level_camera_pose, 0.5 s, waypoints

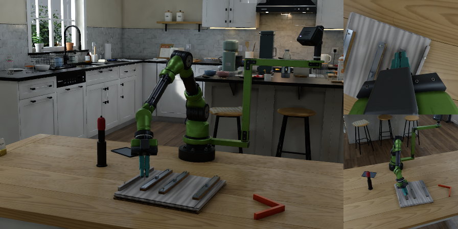R -88 493 1526, 5 85 -53, -99 -1 -11, 6. Camera 1327, 0 18 98, 100 -2 0
R478623632505585447401499489006

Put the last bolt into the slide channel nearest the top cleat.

R478625632505585447401499489000
